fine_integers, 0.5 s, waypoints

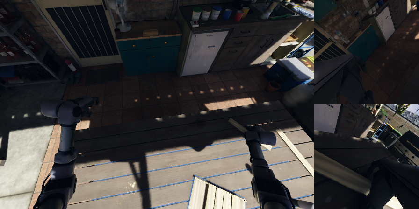R 454 -687 757, 0 0 -100, 61 -79 0, 30, tips 16 15 108, 24 77 109, 5 44 74, -11 40 66, -27 38 59. L 545 385 987, 0 0 -100, -98 17 0, 30, tips 16 -16 108, 24 -78 109, 5 -43 74, -11 -40 66, -27 -38 59. Base. Head 0 60. Camera 227 0 1595, 50 0 -87, 0 -100 0
45407,-68725,75744,-29695,-10137,-48,3012,1592,1503,10826,2364,7658,10891,500,4372,7412,-1130,4004,6598,-2708,3776,5905,54486,38503,98742,20198,-24052,-76,3005,1561,-1554,10829,2373,-7770,10949,500,-4347,7424,-1133,-4035,6612,-2714,-3803,5920,0,0,0,-15,10478

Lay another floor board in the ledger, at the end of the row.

45333,-68638,75805,-29688,-10136,-30,2901,1591,1711,10826,2368,7527,10964,500,4350,7390,-1155,4018,6523,-2740,3779,5869,54482,38546,98754,20196,-24052,-77,3054,1553,-1553,10830,2327,-7779,10943,500,-4320,7353,-1135,-4034,6621,-2741,-3796,5928,-20,2,1,-20,10478
